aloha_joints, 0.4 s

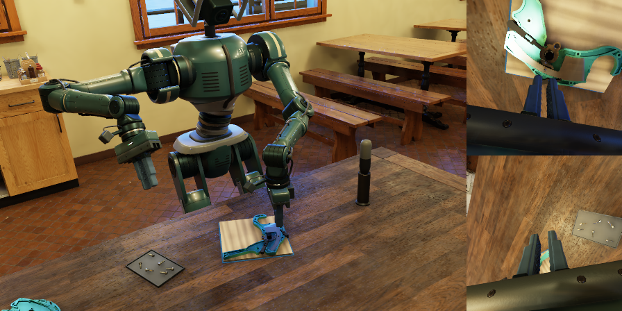R joints 104 93 -104 122 -109 60 -96, 447 -410 279, 57 0 -82, -62 -65 -44, 13. L joints 60 -10 -68 47 51 -88 -62, 511 -69 72, 0 0 -100, -91 41 0, 9. Torso joints 437. Base. Camera 1380 -658 740, -81 43 -39, 49 87 -7
[1.043, -0.174, -1.188, 0.818, 0.886, -1.529, -1.090, 0.08, 1.818, 1.615, -1.819, 2.122, -1.903, 1.051, -1.683, 0.12, 0.437, 0.000, 0.000, 0.000]

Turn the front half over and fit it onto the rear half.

[1.045, -0.178, -1.189, 0.810, 0.886, -1.529, -1.093, 0.09, 1.817, 1.617, -1.820, 2.119, -1.902, 1.048, -1.687, 0.12, 0.437, 0.000, -0.003, 0.000]
